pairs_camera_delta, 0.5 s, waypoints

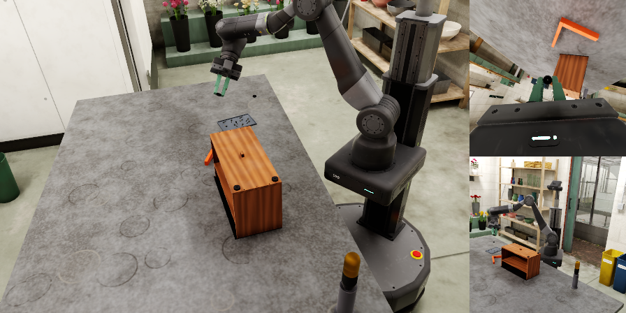R -57 -240 1443, -25 94 -22, 94 29 15, 17. Base. Camera 867, -8 -81 -59

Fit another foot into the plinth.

position x=-1 y=+94 z=-141 rotation rx=-30.0 ry=+5.4 rz=-9.3 grip=-17 | base forward=+0 left=+0 turn_left=+0.0
